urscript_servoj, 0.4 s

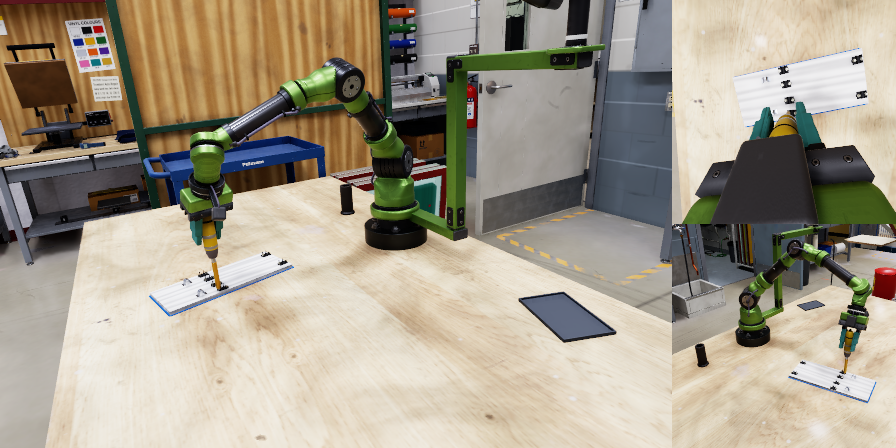R joints -36 41 -34 79 -27 76 68, 500 34 141, 8 -43 -90, -98 -22 2, 34. Camera 621 1013 473, -38 -86 -33, -90 43 -8
servoj([-0.6329, 0.7151, -0.5909, 1.3810, -0.4643, 1.3287, 1.1818])
rq_move(164)

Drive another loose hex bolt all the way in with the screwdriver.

servoj([-0.6287, 0.7130, -0.5865, 1.3849, -0.4545, 1.3225, 1.1811])
rq_move(255)
